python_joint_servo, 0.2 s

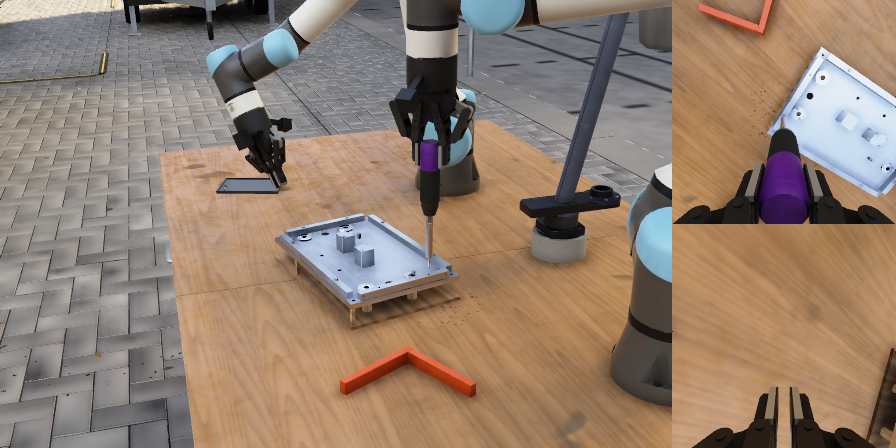R joints -25 10 120 104 79 -61, 462 -412 833, -31 36 -88, -46 75 47, 9. L joints 30 -18 116 98 89 75, 300 123 1028, -1 -1 -100, 71 -71 0, 31. Camera 708 1235 1393, -21 -90 -38, -97 24 -4
right.servo_j([-0.444, 0.178, 2.091, 1.807, 1.377, -1.058])
right.gripper.move(0.009)
left.servo_j([0.521, -0.311, 2.032, 1.718, 1.555, 1.306])
left.gripper.move(0.031)

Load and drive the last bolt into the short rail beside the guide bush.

right.servo_j([-0.467, 0.182, 2.098, 1.960, 1.428, -1.239])
right.gripper.move(0.010)
left.servo_j([0.522, -0.311, 2.029, 1.715, 1.555, 1.305])
left.gripper.move(0.000)
